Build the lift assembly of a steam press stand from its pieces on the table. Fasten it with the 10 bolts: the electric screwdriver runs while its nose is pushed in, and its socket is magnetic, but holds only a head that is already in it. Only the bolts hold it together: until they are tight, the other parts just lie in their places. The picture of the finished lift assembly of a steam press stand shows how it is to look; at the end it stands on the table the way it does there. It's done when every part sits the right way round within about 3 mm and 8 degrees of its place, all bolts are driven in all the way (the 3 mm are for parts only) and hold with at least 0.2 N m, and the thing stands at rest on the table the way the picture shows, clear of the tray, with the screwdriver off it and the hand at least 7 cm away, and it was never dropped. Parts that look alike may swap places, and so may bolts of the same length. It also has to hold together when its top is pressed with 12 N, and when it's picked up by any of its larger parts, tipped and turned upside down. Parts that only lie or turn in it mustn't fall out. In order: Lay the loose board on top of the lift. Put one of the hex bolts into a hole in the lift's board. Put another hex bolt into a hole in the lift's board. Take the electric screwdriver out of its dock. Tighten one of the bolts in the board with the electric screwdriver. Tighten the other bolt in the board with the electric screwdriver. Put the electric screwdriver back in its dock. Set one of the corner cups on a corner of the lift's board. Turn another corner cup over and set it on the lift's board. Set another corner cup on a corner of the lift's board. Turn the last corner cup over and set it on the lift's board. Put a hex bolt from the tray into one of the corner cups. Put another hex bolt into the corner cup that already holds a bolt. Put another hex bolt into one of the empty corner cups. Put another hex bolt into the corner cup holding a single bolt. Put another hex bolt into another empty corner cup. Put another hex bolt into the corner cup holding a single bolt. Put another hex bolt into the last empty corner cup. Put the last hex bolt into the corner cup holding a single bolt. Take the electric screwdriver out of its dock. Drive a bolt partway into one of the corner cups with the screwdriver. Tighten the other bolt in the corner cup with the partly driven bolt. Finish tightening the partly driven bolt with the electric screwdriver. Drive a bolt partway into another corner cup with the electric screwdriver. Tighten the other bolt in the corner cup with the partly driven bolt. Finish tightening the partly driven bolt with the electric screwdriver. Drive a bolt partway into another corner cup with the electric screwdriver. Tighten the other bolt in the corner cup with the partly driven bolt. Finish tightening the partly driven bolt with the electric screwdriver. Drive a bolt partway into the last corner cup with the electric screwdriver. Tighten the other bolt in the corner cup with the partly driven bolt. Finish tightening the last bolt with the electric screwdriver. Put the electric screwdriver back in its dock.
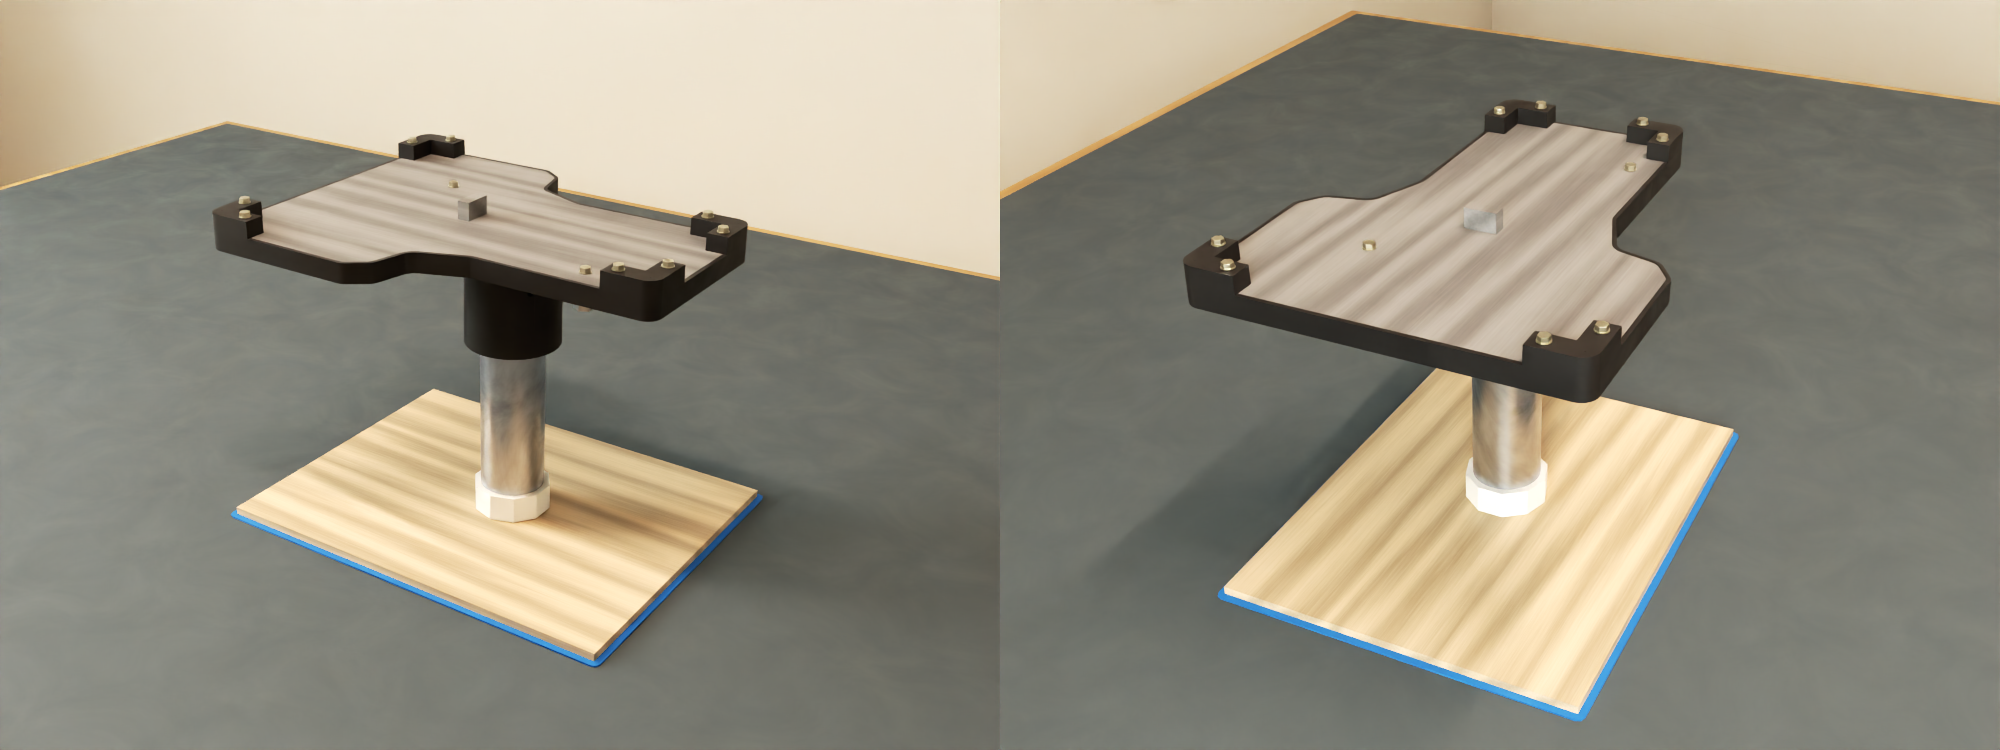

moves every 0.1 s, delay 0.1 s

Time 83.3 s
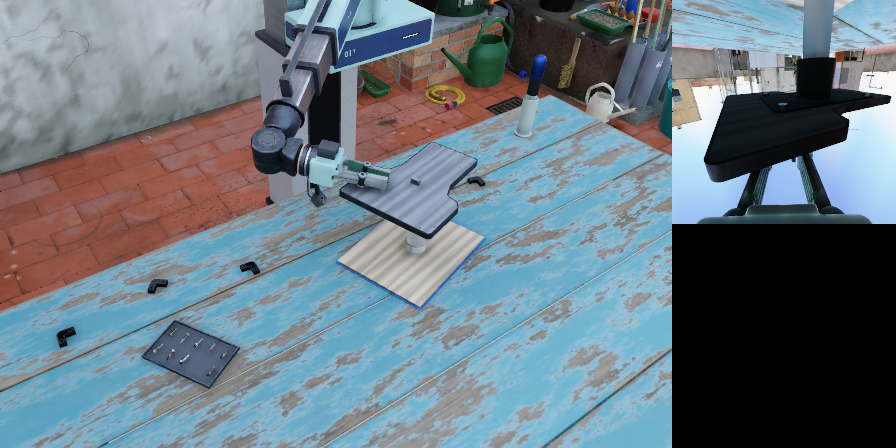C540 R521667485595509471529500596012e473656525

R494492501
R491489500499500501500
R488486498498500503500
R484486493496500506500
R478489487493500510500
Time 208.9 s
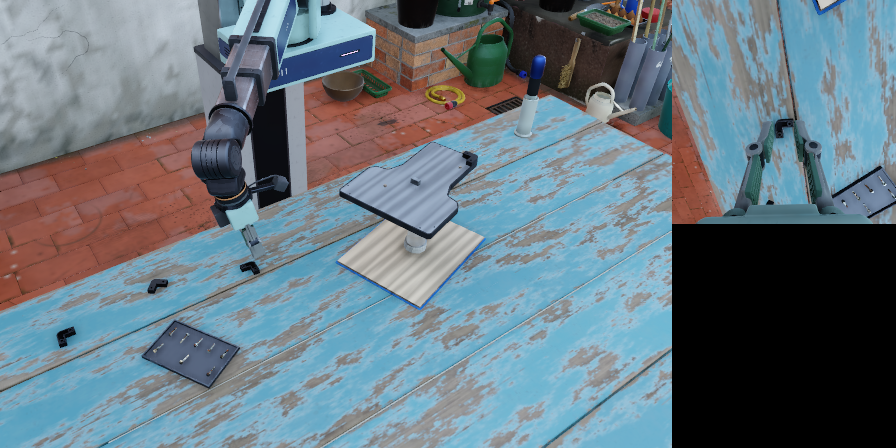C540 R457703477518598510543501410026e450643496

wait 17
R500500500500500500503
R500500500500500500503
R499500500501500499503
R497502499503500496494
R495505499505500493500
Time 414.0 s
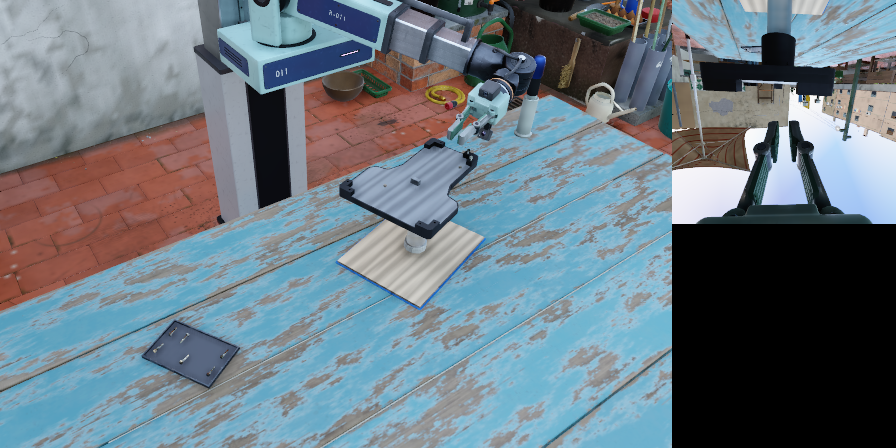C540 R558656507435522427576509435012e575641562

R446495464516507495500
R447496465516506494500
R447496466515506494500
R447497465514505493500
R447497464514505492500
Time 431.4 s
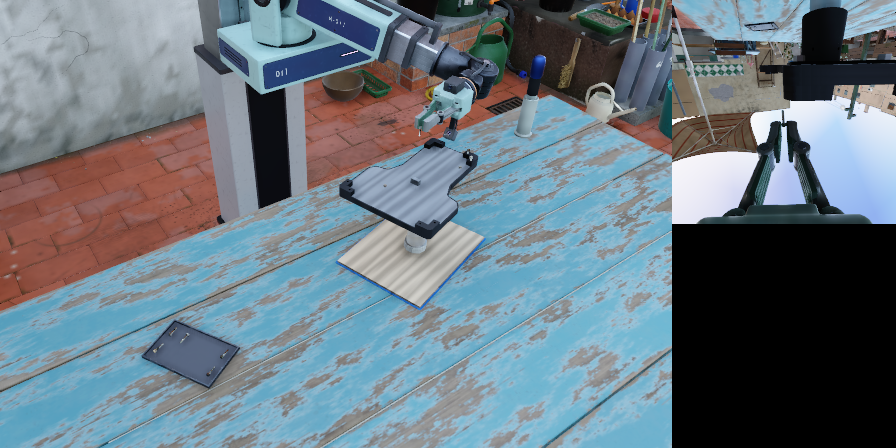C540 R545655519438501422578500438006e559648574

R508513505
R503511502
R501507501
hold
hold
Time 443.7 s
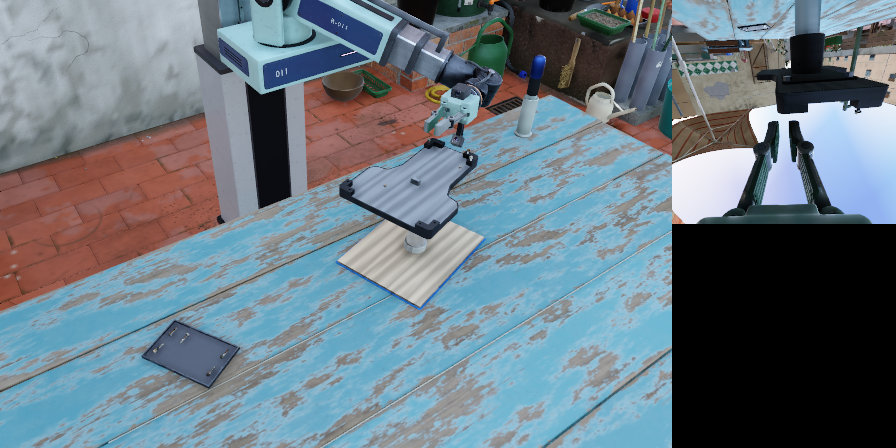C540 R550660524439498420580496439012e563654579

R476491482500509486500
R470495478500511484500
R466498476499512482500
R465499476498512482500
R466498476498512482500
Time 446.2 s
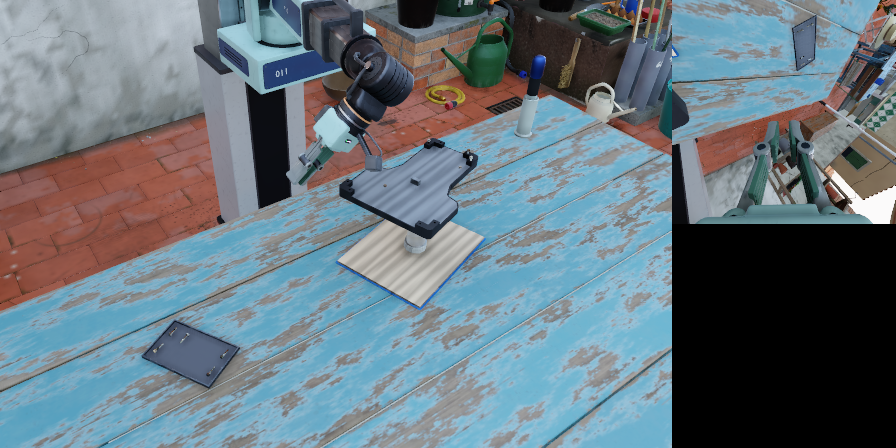C540 R481657472436575486447443437012e509615503

R471526476497518488500
R472526475497518488500
R472526475497518488500
R472526475497519488500
R472526475497519488500
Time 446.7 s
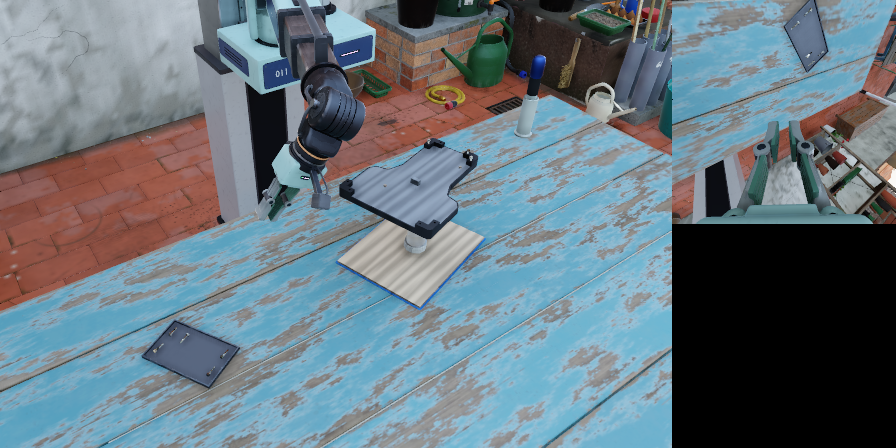C540 R468669460449586499422453459012e492620486

R472527476497519489500
R471527477498519489500
R471527478498519489500
R471527477498519489500
R472525477498519490500
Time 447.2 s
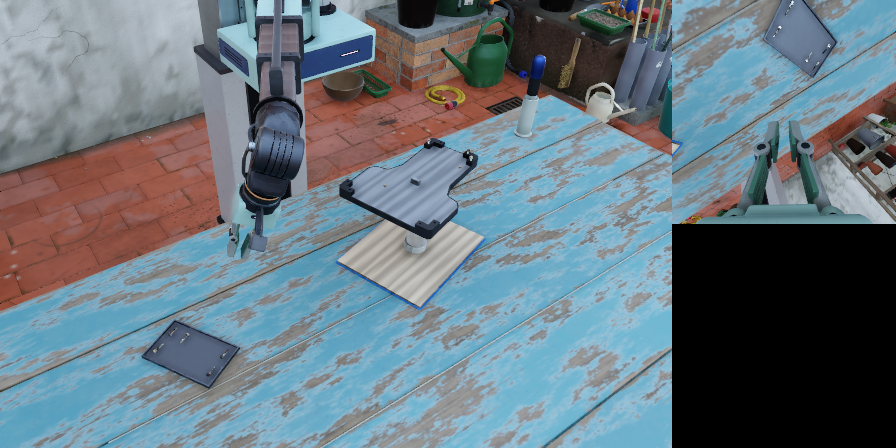C540 R455681449466594508406468488012e473627469

R471523477498519490500
R472522477498519490500
R473523477498519490500
R474524475498520490500
R473524475498520490500
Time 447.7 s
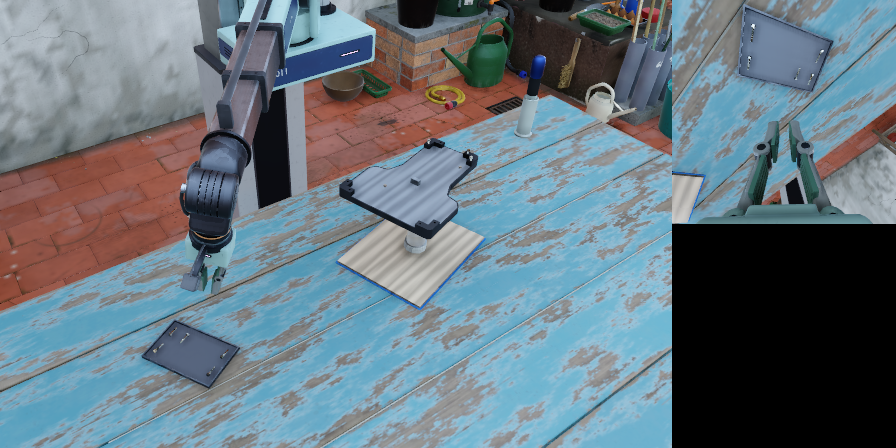C540 R442693438485598513403483518012e452635456

R473523476499519490500
R476521479499517491500
R481517483499513493500
R485513487499510494500
R491508493500506496500
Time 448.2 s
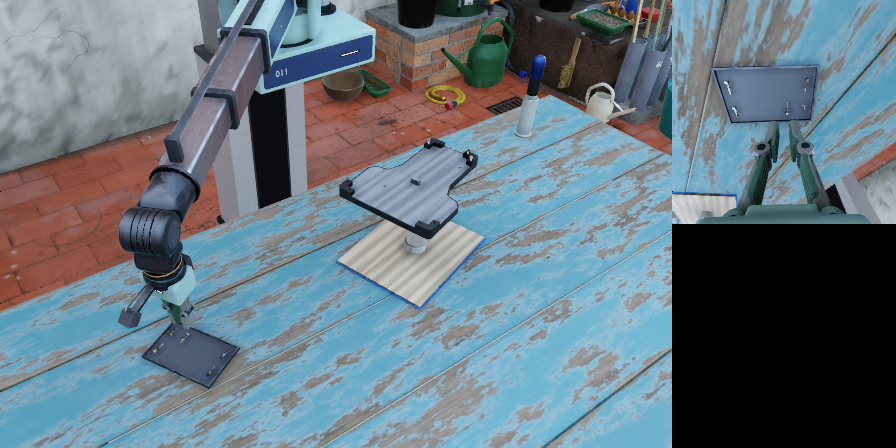C540 R431703428504599513411497545012e433643445

R495504497500503498500
hold
hold
hold
hold
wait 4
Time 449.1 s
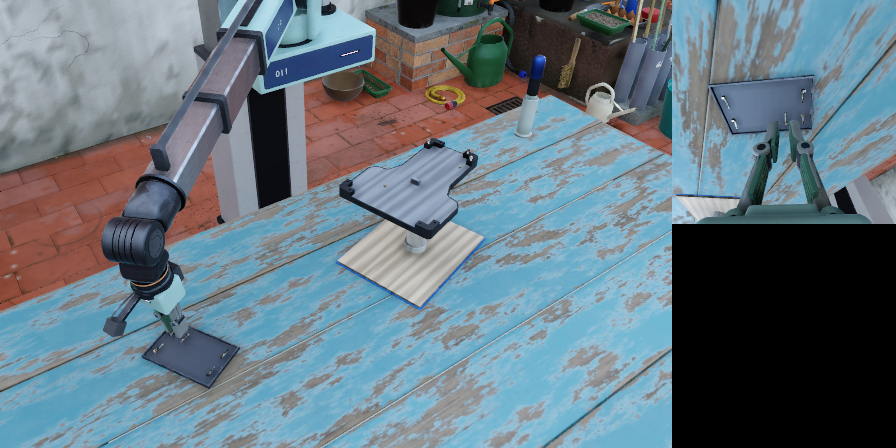C540 R428705426508599512413501550012e429645444

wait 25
R500500501
hold
R500503503500501500500
R502507506
R505511509
R507515512500501500500
R507516513
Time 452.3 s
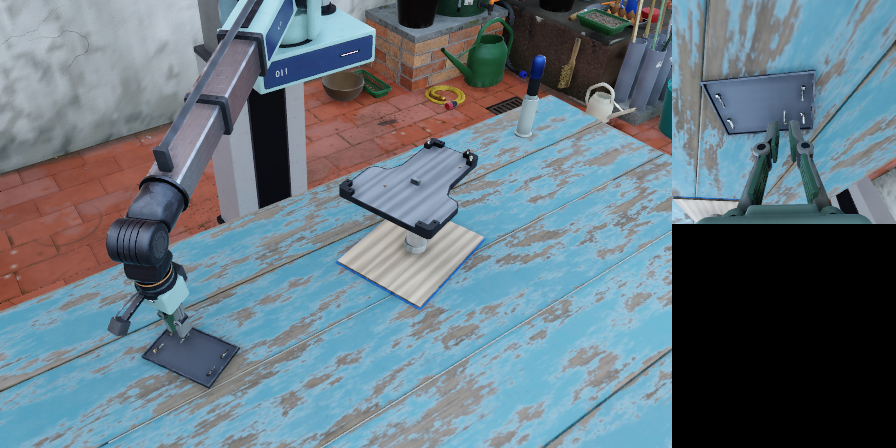C540 R429707428508599512414501551012e429647446

R506515512
R504512508
R502510504
R500508501
R500506500
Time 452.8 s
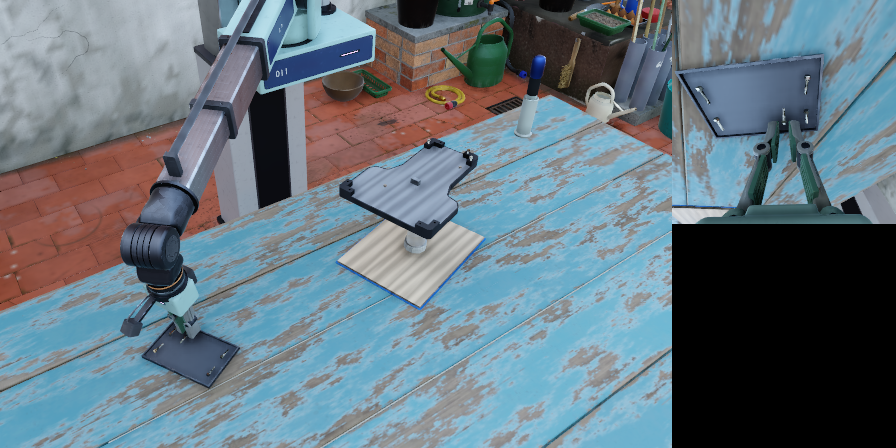C540 R432714432508599512414501551012e432652450

R500504500
hold
R500502501
hold
hold
hold
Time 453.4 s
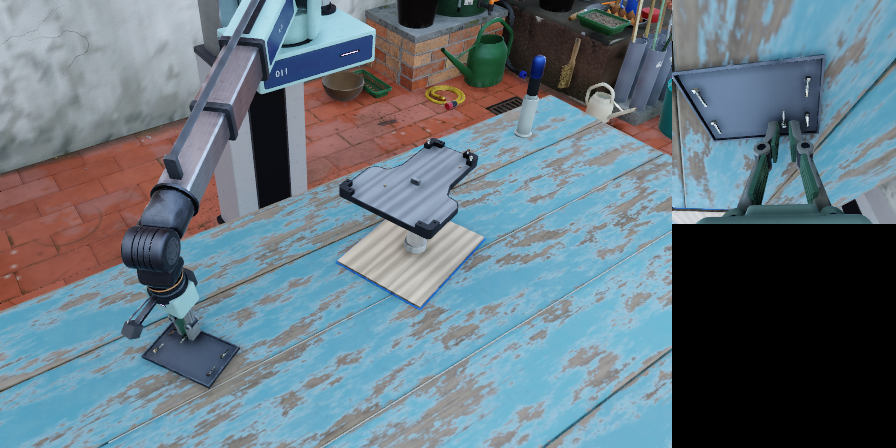C540 R431715432508599512414501551012e432654450

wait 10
R500502500500500500488
hold
hold
hold
hold
R500501500
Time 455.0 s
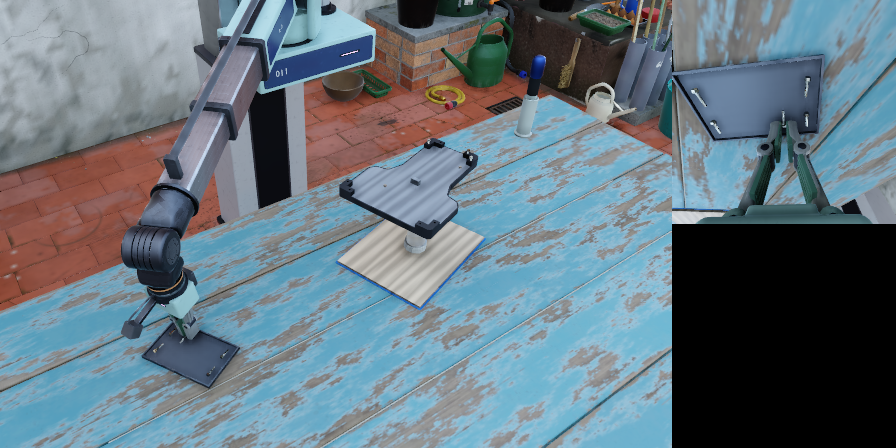C540 R431715432508599512414501551006e432654450

hold
R500496500
R501490501
R503483502
R505479503
R504482503
R503488503
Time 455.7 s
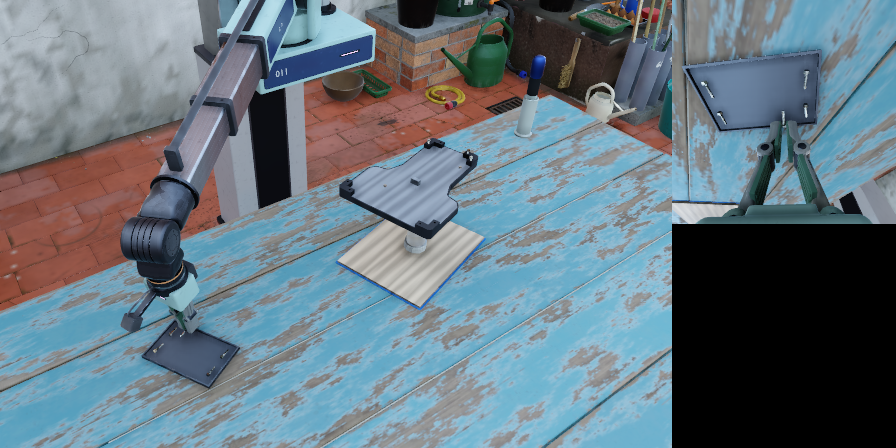C540 R432710433508599512414501551006e432649451

hold
hold
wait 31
R500499500
R501498501500499501500
R505495504500497502500
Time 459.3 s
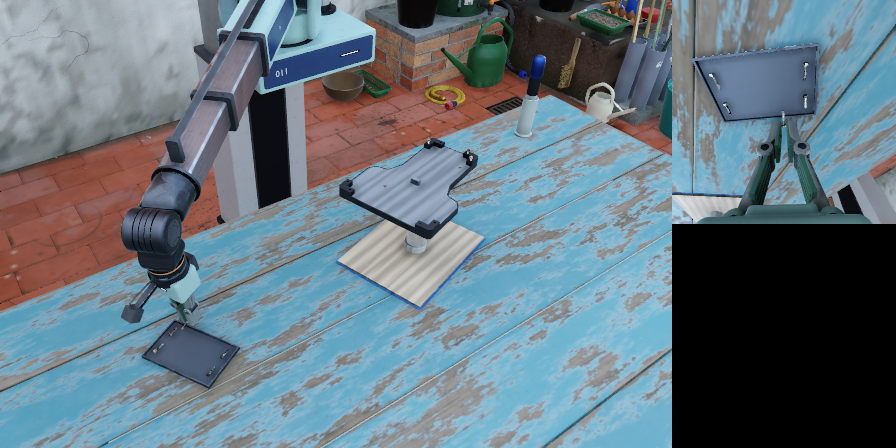C540 R433706434508599512414501551006e433646452

R510491509501493503500
R516486513501489505500
R521482516501485507500
R526479518501482509500
R527477519502480509500
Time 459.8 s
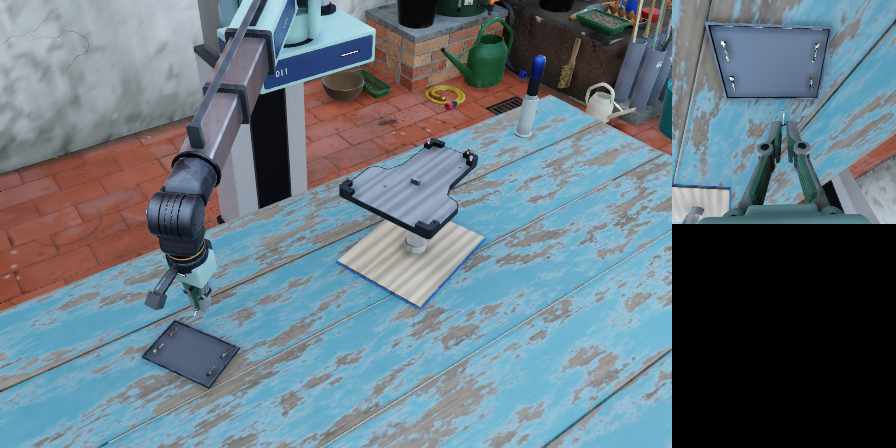C540 R439701439498599513407494537006e442642455

R528475519502480510500
R527474519502480510500
R528474520503480510500
R529474521503480510500
R529474522503480510500
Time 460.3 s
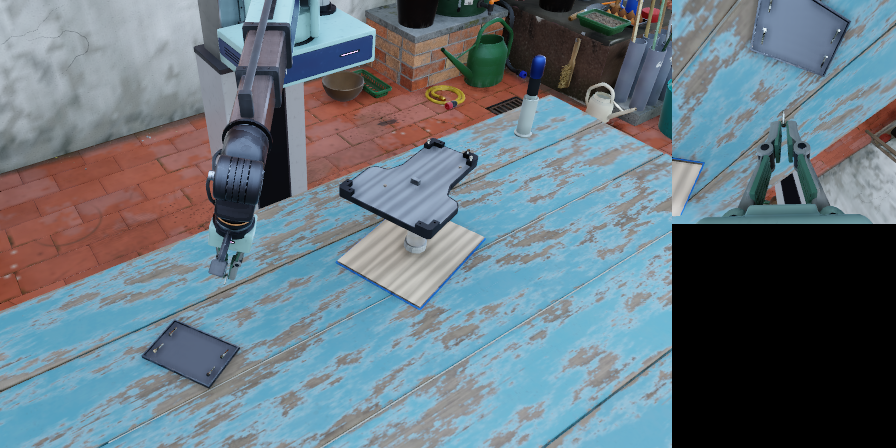C540 R452689448479597513403478506006e462633465

R528475523503480510500
R528475522503480510500
R528475522503480510500
R530475522504480511500
R530475521504481511500
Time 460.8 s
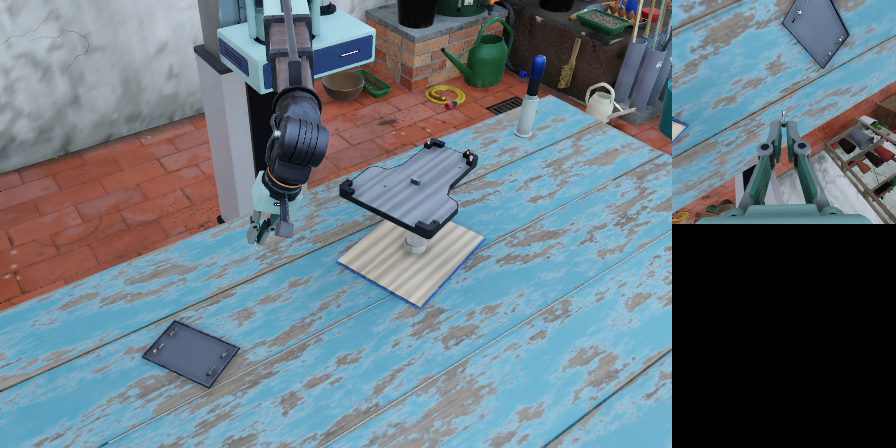C540 R465677458460591507411463474006e483625478

R529474520504481511500
R527474520504481511500
R528474521504481512500
R529474521504481512500
R532474521504481512500
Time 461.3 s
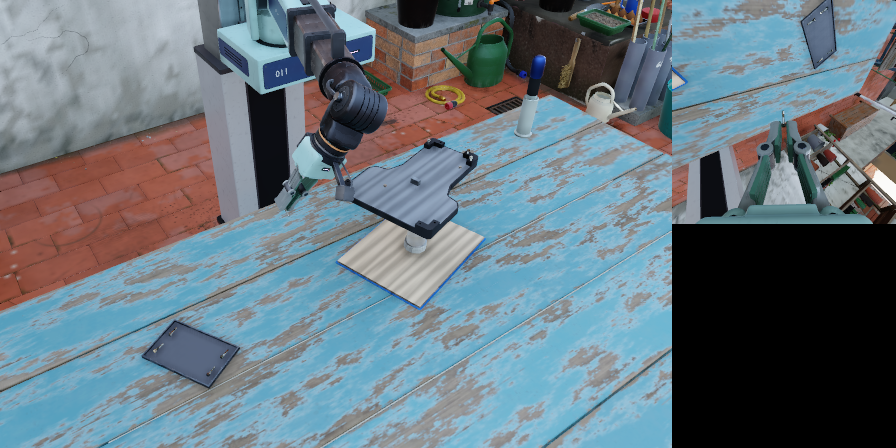C540 R479665468443582498431451446006e502619492

R532474522504482512500
R532476523504482513500
R531479524504483513500
R531484524505483514500
R533489524506483514500
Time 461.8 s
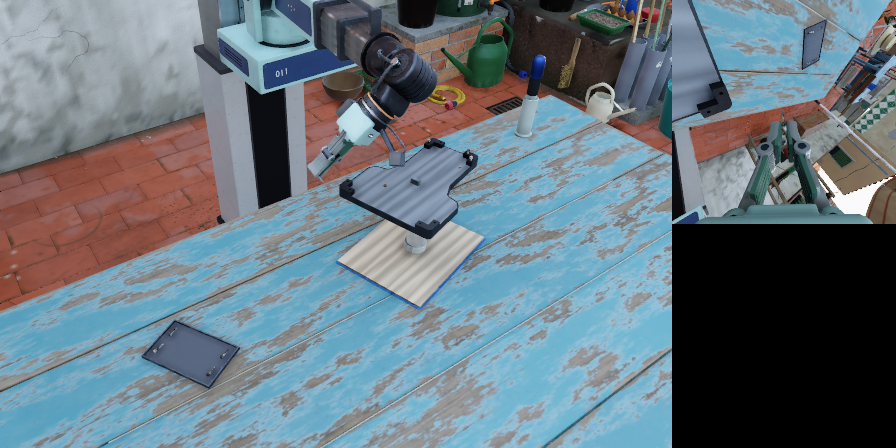C540 R493654479430570484460444427006e520615508

R534495524507484514500
R534499524508485514500
R533501524508485515500
R534502523508485515500
R534502524507485515500
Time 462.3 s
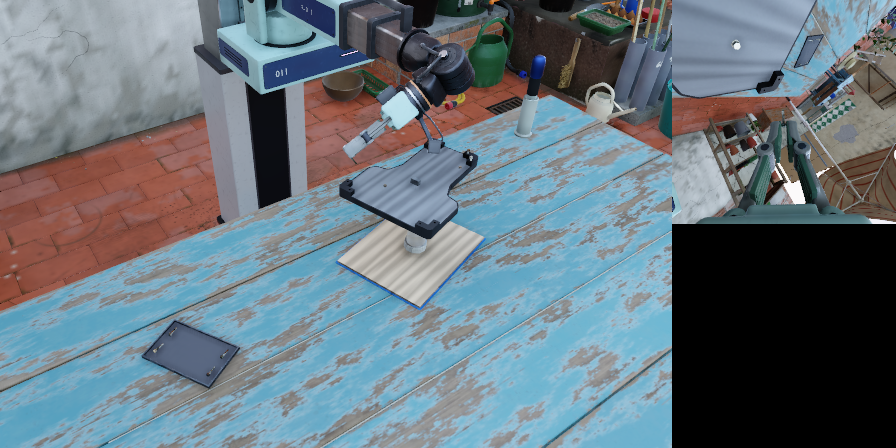C540 R508652490421555473494448415006e537620524

R533503524507486516500
R533502524506486516500
R533502524506486517500
R534502525506486517500
R534503525506487517500
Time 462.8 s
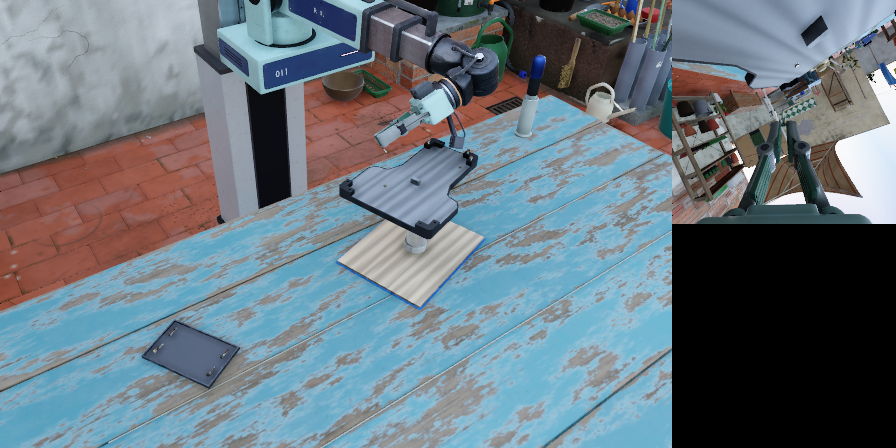C540 R524653501417537459526460412006e551629540

R534504523505487517500
R535504522505487518500
R535503522504488518500
R536503524504488519500
R535503526503489519500
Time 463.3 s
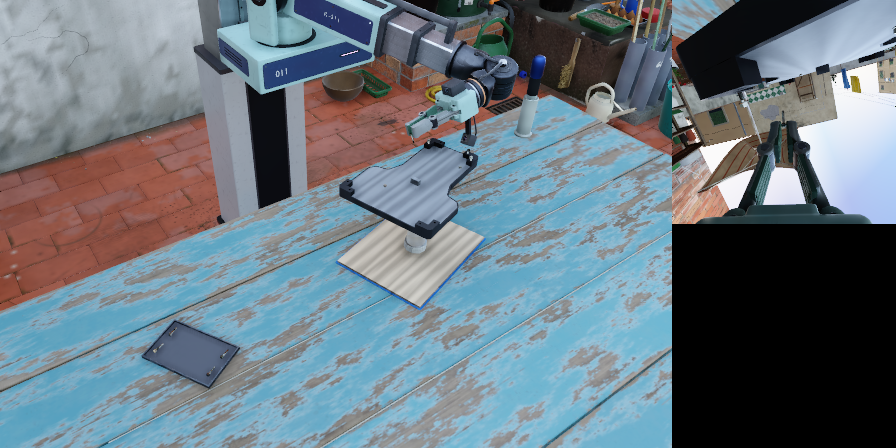C540 R540654512419518444552478418006e564639555

R534503527502490518500
R531504524501491516500
R526506519501493513500
R518511512501495510500
R511513506
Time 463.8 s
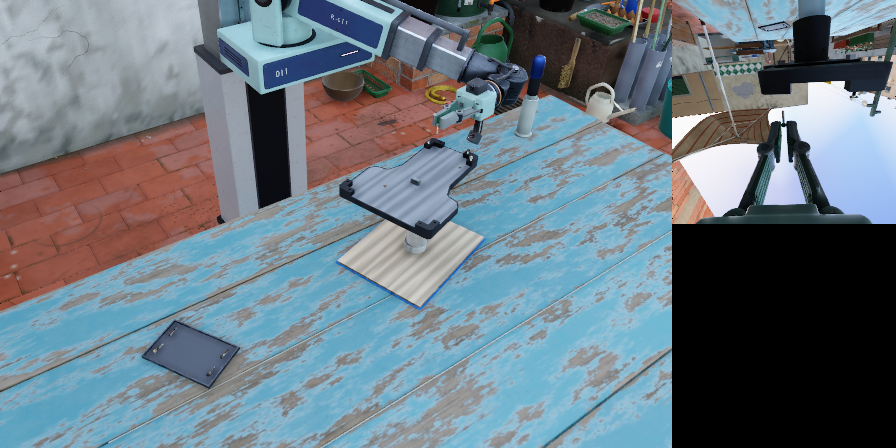C540 R554656522426499433567496426006e574650570

R505512502500499503500
R502509500
R501505500
hold
R500501500
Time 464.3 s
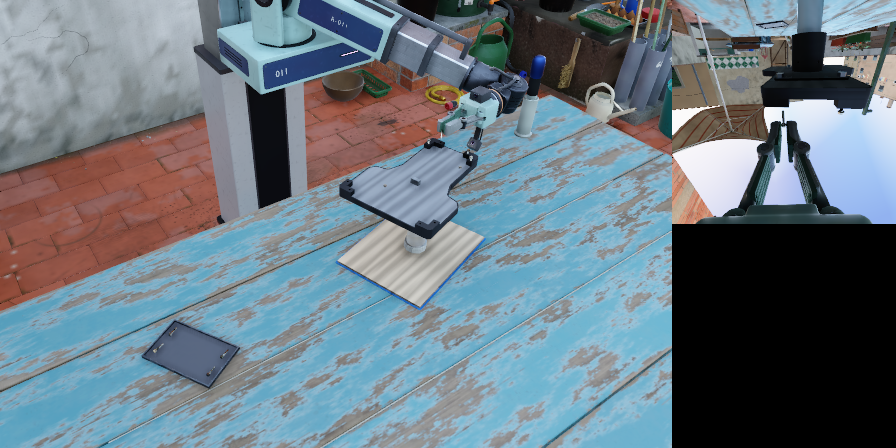C540 R557661523427496432568499427006e576656572

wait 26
R500501500
hold
R500502499
R501503499
R500503499
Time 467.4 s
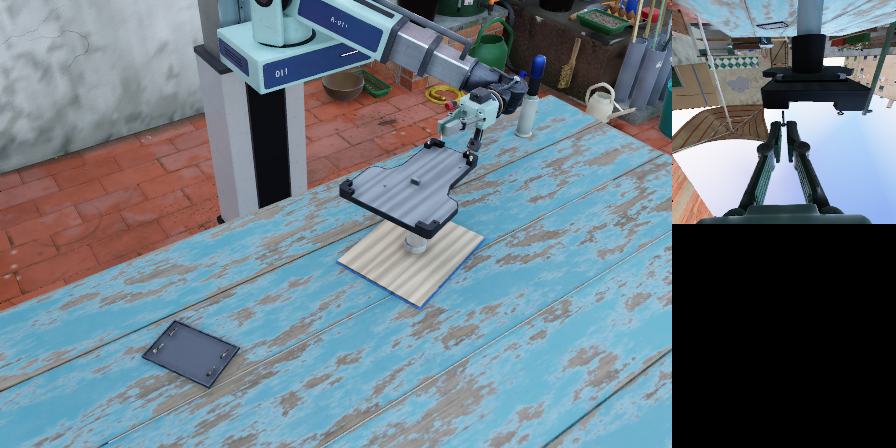C540 R557661523427497432568499427006e576656572

R500503500
hold
R500502501
R500502500
R500502500
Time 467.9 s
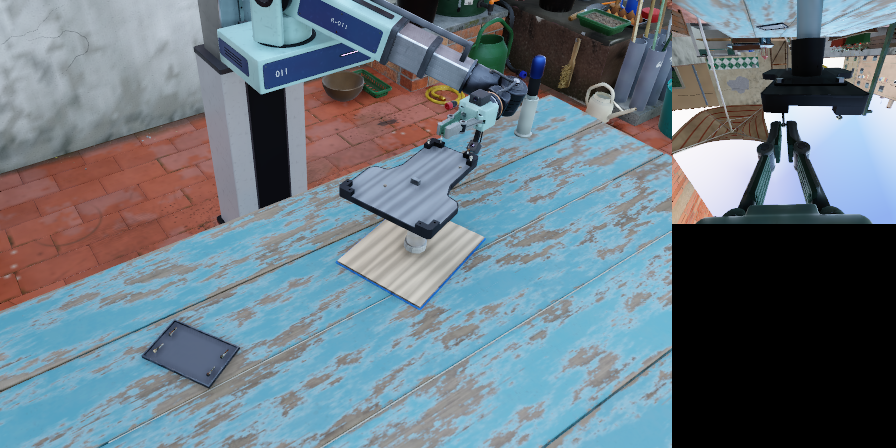C540 R557662523427496432568499427006e576657572

hold
hold
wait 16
R500501500
R500502500
R500503500
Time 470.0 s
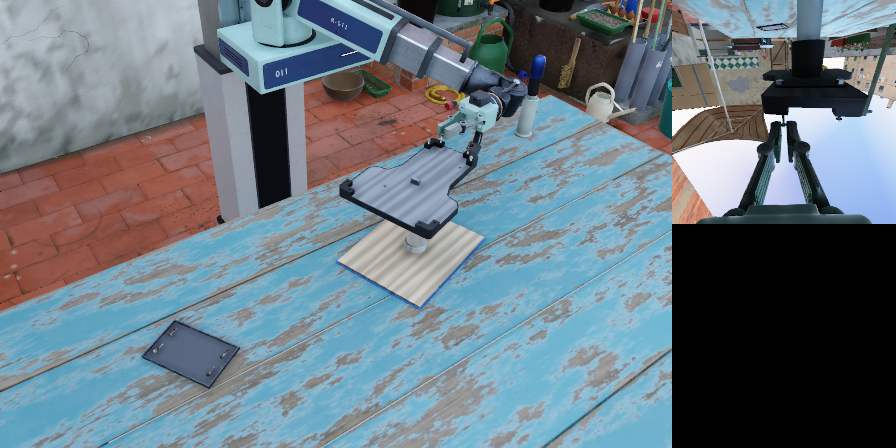C540 R557663523427497432568499427006e576658572

R500503500
R500503500
R500503500
hold
R500502501
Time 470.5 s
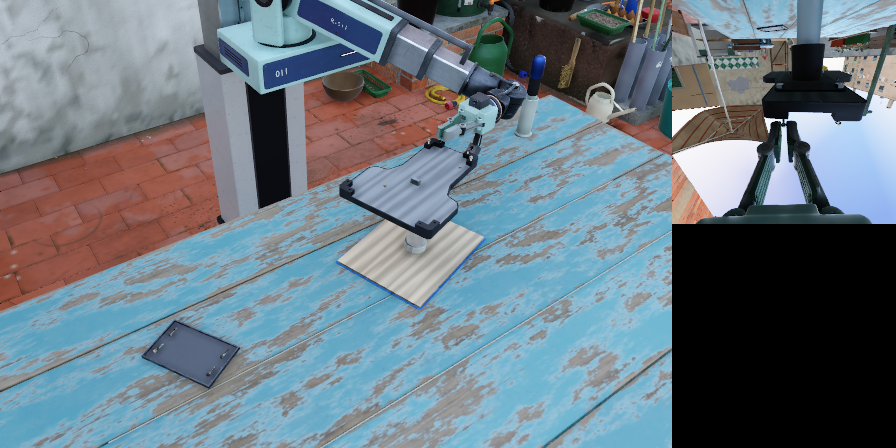C540 R557664523427496432568499427006e576659572

R500502501
hold
hold
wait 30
R500500500500500500514
R500500500500500500506
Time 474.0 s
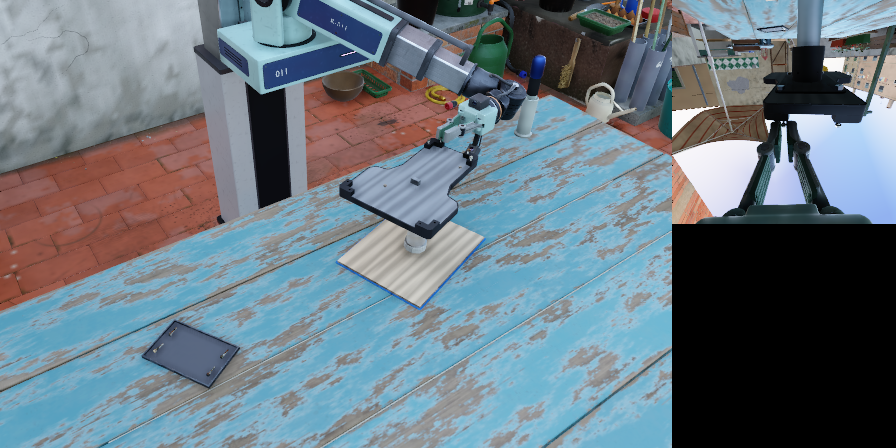C540 R557665523427497432568499427006e576659572

hold
hold
hold
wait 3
R501499501
R503497502
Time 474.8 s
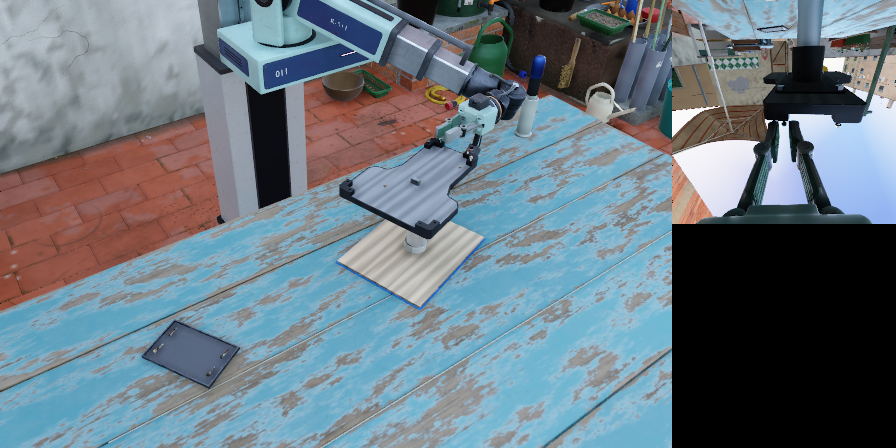C540 R557665523427497432568499427012e576659572

R505493503
R505487505
R505478505
R503468505
R502464504
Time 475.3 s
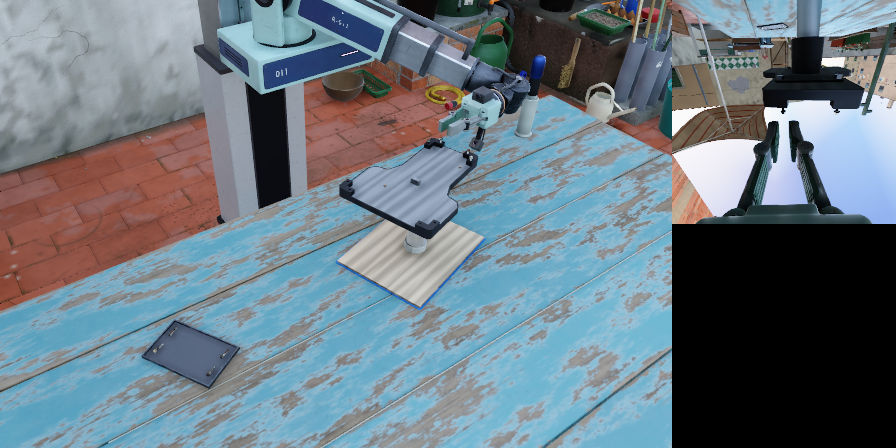C540 R558660525427497432568499427012e578655573

R501464502
R501472500
R501483499
R500492500
R500497500
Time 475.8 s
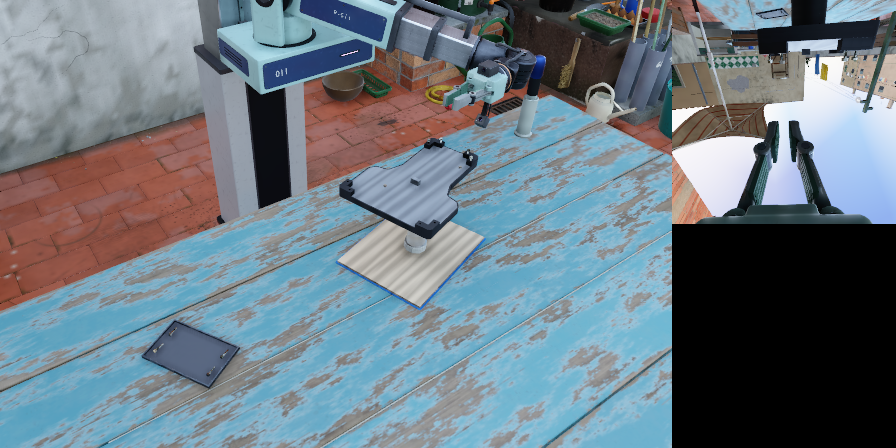C540 R559647526427497432568499427012e578644574

hold
hold
hold
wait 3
B500498500
B500492500
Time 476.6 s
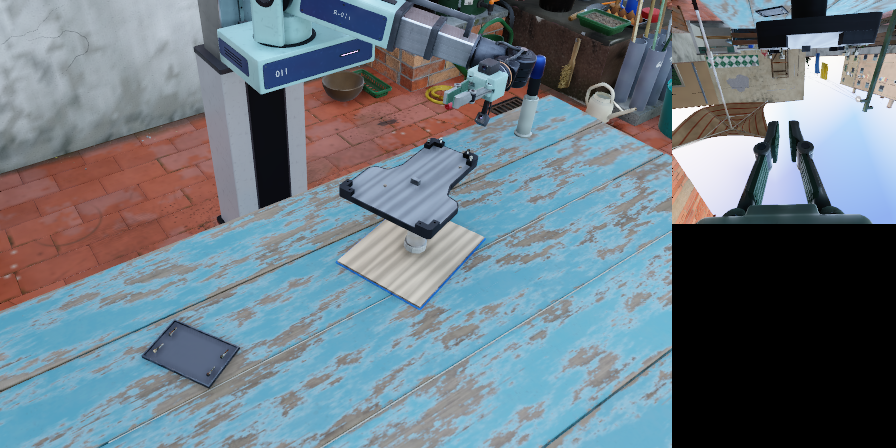C540 R559646526427497432568499427012e578643574

B500484500
B501477500
B501470500
B500464499
B500458499
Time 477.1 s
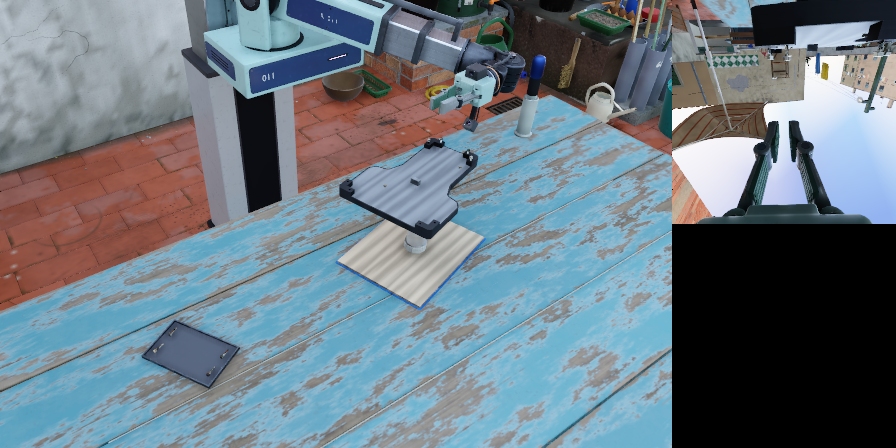C540 R550646519427497432568499427012e570643569

B500452500
B500447500
B500442499
B500438499
B501435500
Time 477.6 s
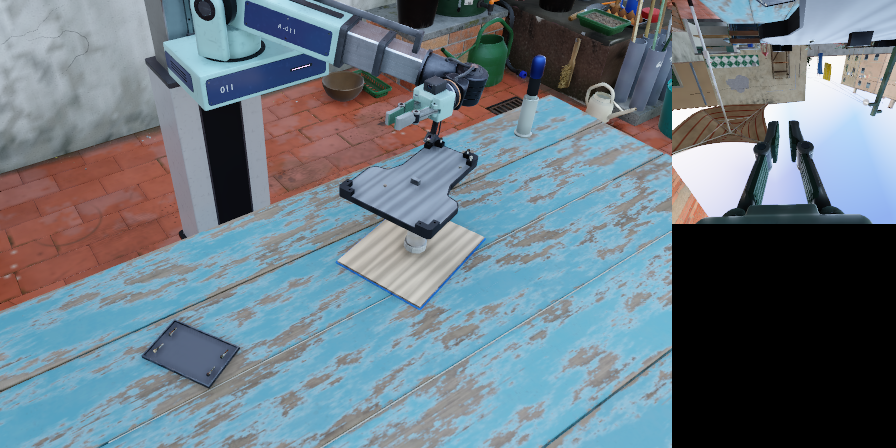C540 R525646503427497432568499427012e547643553

B501433500
B500431499
B500430499
B501429499
B501429500
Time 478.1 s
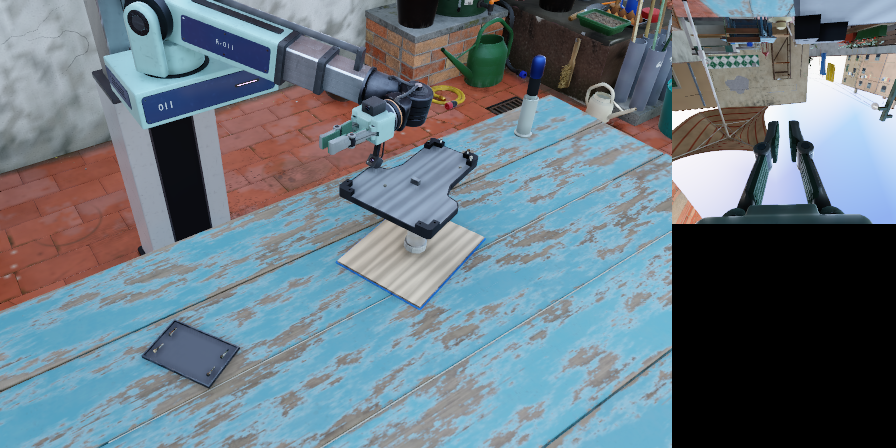C540 R493646482427497432568499427012e516643532

B500431500
B501433499
B501435499
B500438499
B501443500
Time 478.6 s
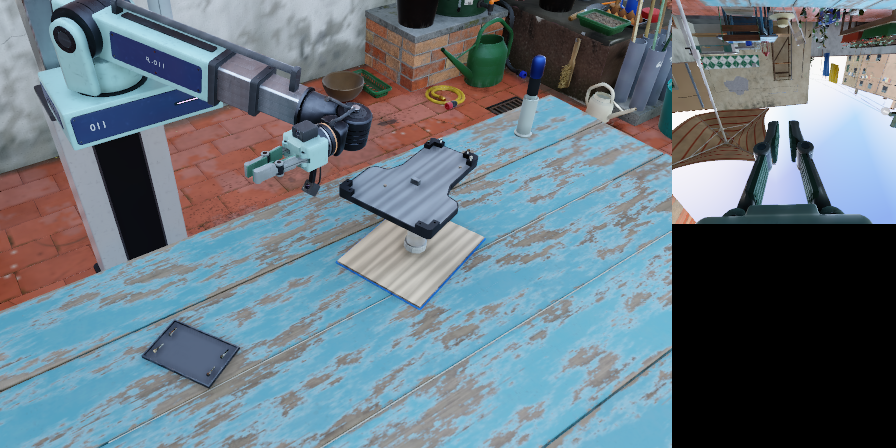C540 R462646460427497432568499427012e484643511

B501448500
B500453500
B500458499
B501464499
B501471500
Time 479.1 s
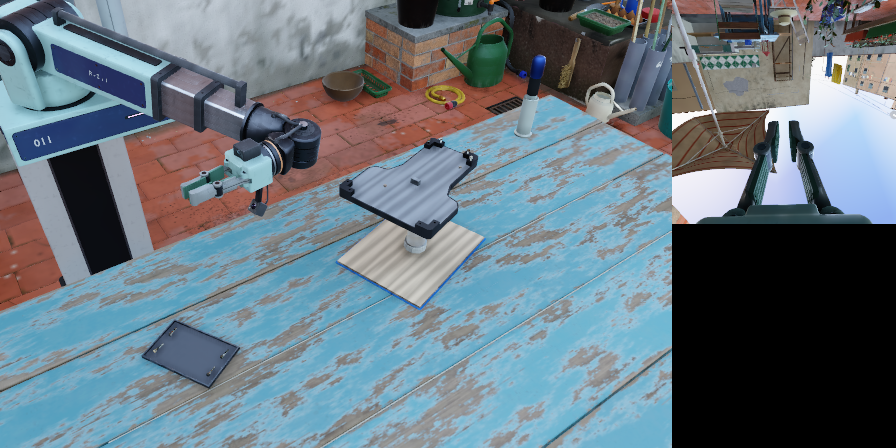C540 R439646446426497432568499426012e460643495

B500478500
B500485500
B500492500
hold
hold
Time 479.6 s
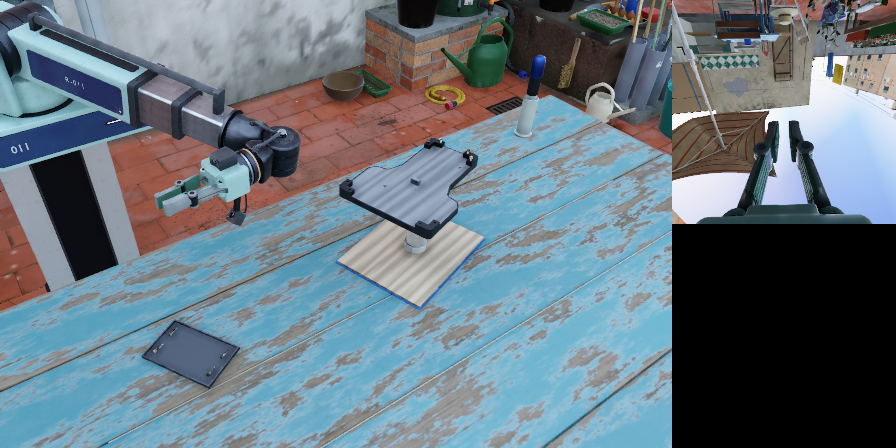C540 R432646440426497432568499426012e451643489

hold
hold
hold
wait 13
R500500500500500500503
R500500500500500500503
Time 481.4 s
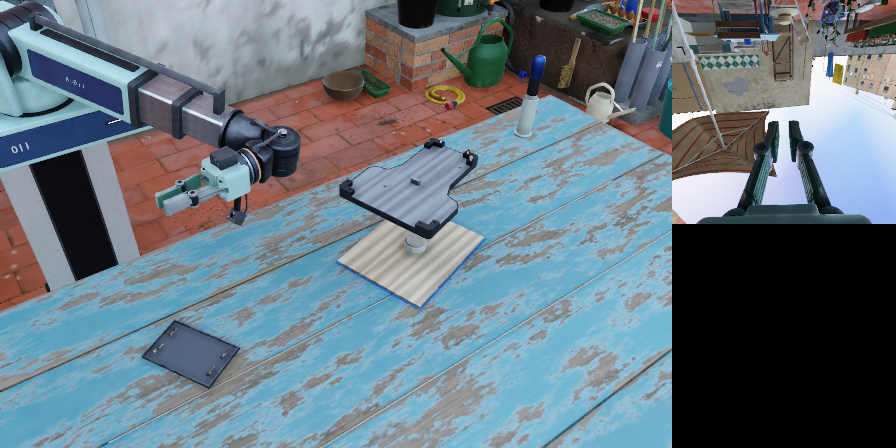C540 R432646441426497432568499426012e451643489

R500501500501500500497
R500504500503499499500
R499507499507499499500
R498512499511498497500
R498517497515497496500
